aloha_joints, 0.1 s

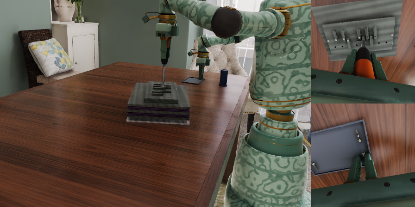R joints 73 49 -80 114 101 -105 99, 447 -215 15, 0 0 -100, -3 -100 0, 10. L joints 101 69 -75 106 140 -130 85, 475 377 221, 0 1 -100, 0 -100 -1, 30. Torso joints 240. Base. Camera 107 1447 391, 33 -89 -31, -93 -36 4
[1.758, 1.206, -1.305, 1.856, 2.442, -2.269, 1.476, 0.27, 1.275, 0.863, -1.394, 1.993, 1.756, -1.824, 1.720, 0.09, 0.240, 0.000, 0.000, 0.000]

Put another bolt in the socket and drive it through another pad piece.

[1.754, 1.203, -1.304, 1.854, 2.435, -2.265, 1.474, 0.00, 1.271, 0.861, -1.394, 1.988, 1.750, -1.820, 1.715, 0.09, 0.240, 0.000, 0.000, 0.000]
